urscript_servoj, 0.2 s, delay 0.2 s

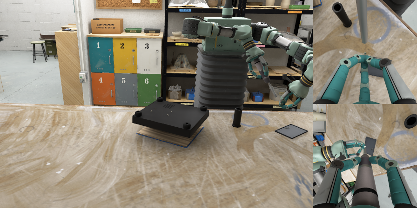R joints 99 11 -96 113 -139 76 76, 486 123 288, 43 43 -79, -85 -11 -52, 23, tips 0 -18 146, 17 10 146, -18 10 146. L joints 75 29 -73 51 -121 122 146, 567 214 152, -31 -37 -87, -93 29 21, 0, tips 0 4 145, 4 -2 145, -5 -4 147. Torso joints 389. Base. Camera 1805 -383 641, -93 -3 -38, -4 100 1
servoj([1.7291, 0.1950, -1.6693, 1.9682, -2.4216, 1.3181, 1.3275]) # right
rq_move(213) # right
set_thumb([0.000, -0.018, 0.146]) # right
set_index([0.017, 0.010, 0.146]) # right
set_middle([-0.018, 0.010, 0.146]) # right
servoj([1.3073, 0.5110, -1.2726, 0.8967, -2.1100, 2.1312, 2.5473]) # left
rq_move(255) # left
set_thumb([0.000, 0.004, 0.145]) # left
set_index([0.004, -0.002, 0.145]) # left
set_middle([-0.005, -0.004, 0.147]) # left
set_torso([0.389])
set_base([0.000, 0.000, 0.0000])

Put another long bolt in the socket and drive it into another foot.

servoj([1.6980, 0.1587, -1.6956, 1.8850, -2.4092, 1.2705, 1.2472]) # right
rq_move(212) # right
set_thumb([0.000, 0.013, 0.126]) # right
set_index([-0.021, -0.010, 0.112]) # right
set_middle([0.020, -0.012, 0.113]) # right
servoj([1.3070, 0.5116, -1.2720, 0.8988, -2.1100, 2.1309, 2.5489]) # left
rq_move(168) # left
set_thumb([0.000, -0.025, 0.122]) # left
set_index([-0.030, 0.017, 0.109]) # left
set_middle([0.032, 0.018, 0.106]) # left
set_base([0.000, 0.000, -0.0003])
